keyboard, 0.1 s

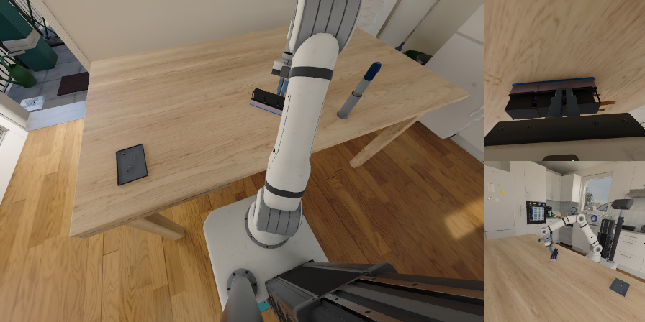R 166 472 615, -15 93 -32, 89 -2 -46, 6. Base. Camera 1281, 0 86 51, 100 0 0

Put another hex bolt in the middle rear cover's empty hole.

> x1
